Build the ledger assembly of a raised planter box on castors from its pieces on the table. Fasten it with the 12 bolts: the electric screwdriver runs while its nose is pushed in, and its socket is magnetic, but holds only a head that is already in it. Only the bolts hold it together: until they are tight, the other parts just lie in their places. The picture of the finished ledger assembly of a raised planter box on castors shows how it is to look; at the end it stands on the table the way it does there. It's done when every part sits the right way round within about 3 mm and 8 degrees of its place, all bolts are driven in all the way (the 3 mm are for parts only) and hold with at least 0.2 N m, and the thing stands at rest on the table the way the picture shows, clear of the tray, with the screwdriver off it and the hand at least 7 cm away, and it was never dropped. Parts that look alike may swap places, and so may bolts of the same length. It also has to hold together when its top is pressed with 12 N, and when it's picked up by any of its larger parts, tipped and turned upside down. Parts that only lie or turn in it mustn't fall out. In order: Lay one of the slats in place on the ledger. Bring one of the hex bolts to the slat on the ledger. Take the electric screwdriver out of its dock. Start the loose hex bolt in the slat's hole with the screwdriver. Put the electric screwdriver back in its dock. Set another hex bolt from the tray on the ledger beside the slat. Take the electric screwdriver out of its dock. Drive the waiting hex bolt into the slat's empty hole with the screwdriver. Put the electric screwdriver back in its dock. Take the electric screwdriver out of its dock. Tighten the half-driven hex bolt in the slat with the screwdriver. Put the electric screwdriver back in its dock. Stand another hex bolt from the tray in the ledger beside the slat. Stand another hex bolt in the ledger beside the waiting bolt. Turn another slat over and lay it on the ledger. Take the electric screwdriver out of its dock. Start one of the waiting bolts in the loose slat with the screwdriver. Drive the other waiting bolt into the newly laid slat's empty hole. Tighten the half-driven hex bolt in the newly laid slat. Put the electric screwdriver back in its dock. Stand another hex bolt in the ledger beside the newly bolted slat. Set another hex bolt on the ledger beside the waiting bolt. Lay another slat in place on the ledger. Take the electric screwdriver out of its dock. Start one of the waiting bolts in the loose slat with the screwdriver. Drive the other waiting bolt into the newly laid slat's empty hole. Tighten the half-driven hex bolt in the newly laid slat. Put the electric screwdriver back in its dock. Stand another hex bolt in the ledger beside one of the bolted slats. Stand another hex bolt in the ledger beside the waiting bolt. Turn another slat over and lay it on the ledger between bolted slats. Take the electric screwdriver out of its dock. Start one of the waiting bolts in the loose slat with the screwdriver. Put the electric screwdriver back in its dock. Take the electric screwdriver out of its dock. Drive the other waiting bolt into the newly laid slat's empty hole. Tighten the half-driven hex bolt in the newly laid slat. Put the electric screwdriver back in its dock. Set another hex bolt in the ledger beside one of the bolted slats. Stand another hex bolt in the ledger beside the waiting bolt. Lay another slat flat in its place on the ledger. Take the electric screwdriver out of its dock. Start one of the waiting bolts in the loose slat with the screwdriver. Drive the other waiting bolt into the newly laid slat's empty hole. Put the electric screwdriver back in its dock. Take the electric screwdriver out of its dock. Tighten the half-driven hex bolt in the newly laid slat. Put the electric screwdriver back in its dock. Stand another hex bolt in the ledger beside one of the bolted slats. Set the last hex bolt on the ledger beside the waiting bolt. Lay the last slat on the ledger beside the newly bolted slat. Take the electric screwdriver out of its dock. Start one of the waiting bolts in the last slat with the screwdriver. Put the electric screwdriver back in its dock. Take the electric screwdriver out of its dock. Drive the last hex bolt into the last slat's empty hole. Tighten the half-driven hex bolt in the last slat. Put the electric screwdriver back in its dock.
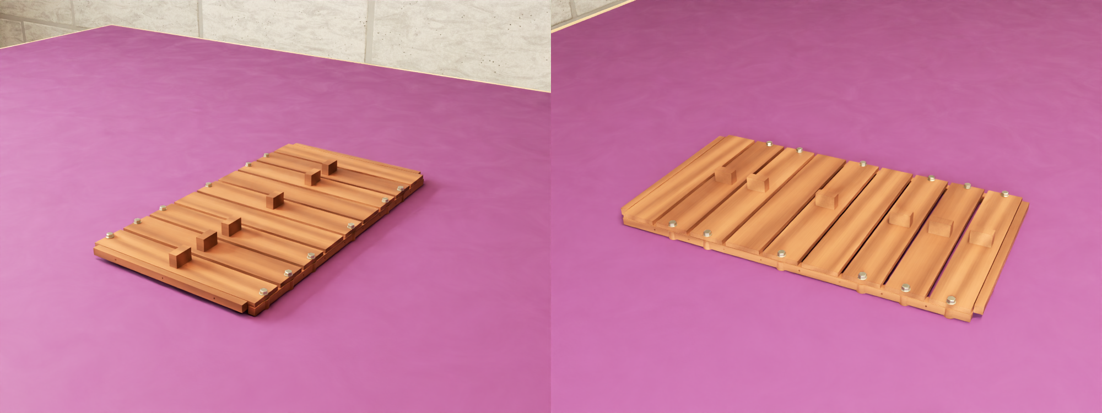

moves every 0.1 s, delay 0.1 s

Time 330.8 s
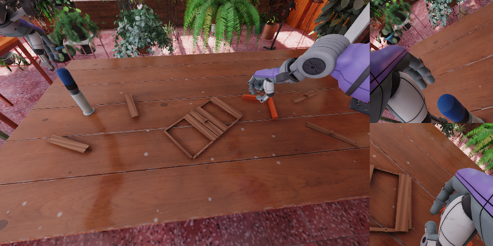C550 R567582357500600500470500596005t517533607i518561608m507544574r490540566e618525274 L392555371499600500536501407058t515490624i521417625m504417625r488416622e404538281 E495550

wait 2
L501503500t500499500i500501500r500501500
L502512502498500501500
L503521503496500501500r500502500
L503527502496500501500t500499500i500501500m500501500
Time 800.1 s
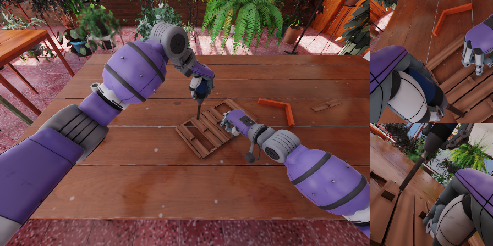C550 R541608347473584547458446573000t521544581i518547624m506544575r490540566e606577245 L516579357496600502413498450027t516473624i521430625m504432624r488435621e447557298 E500550

L502489503
L503488504
L503489503
L502492501
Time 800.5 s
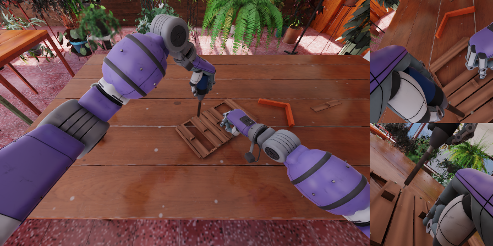C550 R541608347473584547458446573000t521544581i518547624m506544575r490540566e606577245 L517575358497600502413498450027t516473624i521430625m504432624r488435621e448554300 E500550

hold
hold
hold
hold
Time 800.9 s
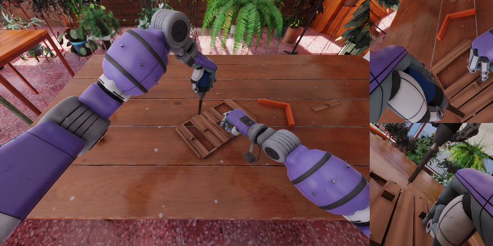C550 R541608347473584547458446573000t521544581i518547624m506544575r490540566e606577245 L518573359497600502413498450027t516473624i521430625m504432624r488435621e449553300 E500550

hold
hold
L500497498
L501493493
L503493482
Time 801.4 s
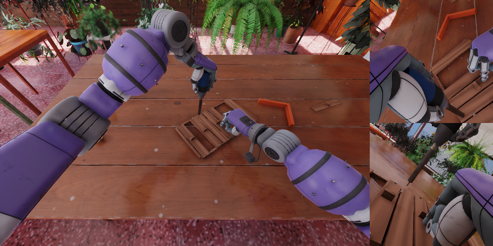C550 R541608347473584547458446573000t521544581i518547624m506544575r490540566e606577245 L517573358497600502413498450027t516473624i521430625m504432624r488435621e449553300 E500550

L504497469499500500500
L505499461
L505499458
L505499457
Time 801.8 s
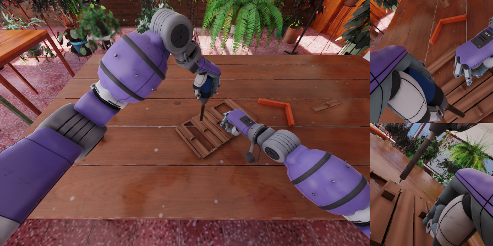C550 R541608347473584547458446573000t521544581i518547624m506544575r490540566e606577245 L519572349497600501413498450027t516473624i521430625m504432624r488435621e445557298 E500550

L505501457
L505502457
L505501458498500501500
L504499464
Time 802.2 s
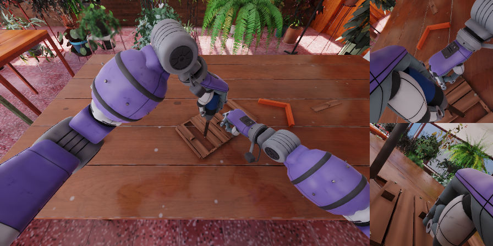C550 R541608347473584547458446573000t521544581i518547624m506544575r490540566e606577245 L521572331497600501413498450027t516473624i521430625m504432624r488435621e443563294 E500550

L503499475499500500500
L502500485
hold
hold
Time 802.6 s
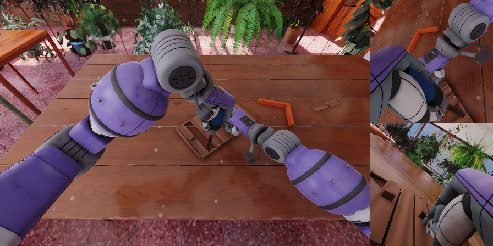C550 R541608347473584547458446573000t521544581i518547624m506544575r490540566e606577245 L523572317496600500413497450027t516473624i521430625m504432624r488435621e443566293 E500550

hold
hold
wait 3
L500499499
L500501499
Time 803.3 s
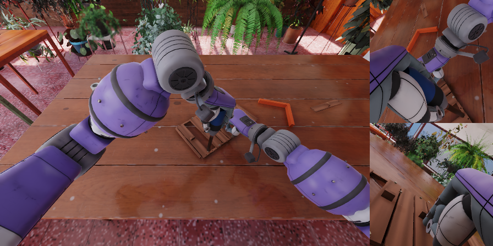C550 R541608347473584547458446573000t521544581i518547624m506544575r490540566e606577245 L523573316496600500413497450027t516473624i521430625m504432624r488435621e443566293 E500550

L499503498
L499504498
L499504498
L499503499
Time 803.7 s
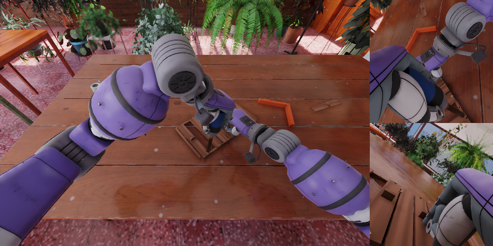C550 R541608347473584547458446573000t521544581i518547624m506544575r490540566e606577245 L522574316496600500413497450027t516473624i521430625m504432624r488435621e443567292 E500550

L499503499
L499504499
L499505500
L500504500
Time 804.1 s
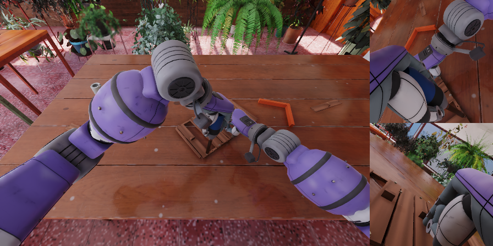C550 R541608347473584547458446573000t521544581i518547624m506544575r490540566e606577245 L522576315496600500413497450027t516473624i521430625m504432624r488435621e442568291 E500550

L500504501
L500504501i499519494
L500504500
L500499500m501508497
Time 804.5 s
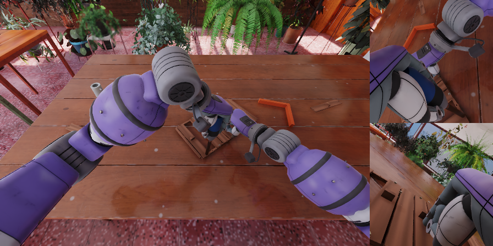C550 R541608347473584547458446573000t521544581i518547624m506544575r490540566e606577245 L522578316496600500413497450027t516473624i521430625m504432624r488435621e441569290 E500550

hold
hold
hold
hold
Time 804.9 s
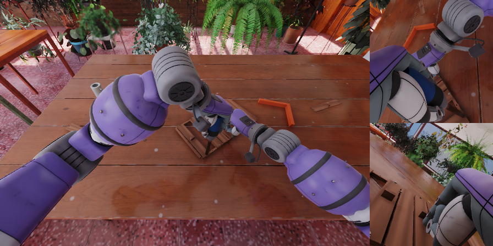C550 R541608347473584547458446573000t521544581i518547624m506544575r490540566e606577245 L522578316496600500413497450027t516473624i521431625m505432624r488435621e441569290 E500550

hold
hold
L500499499
L500498499
hold
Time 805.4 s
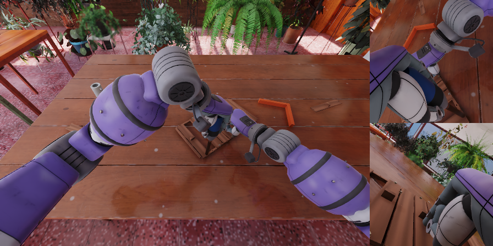C550 R541608347473584547458446573000t521544581i518547624m506544575r490540566e606577245 L522578316496600500413497450027t516473624i521431625m505432624r488435621e441569290 E500550

L499498500
hold
L498499500
L498499500
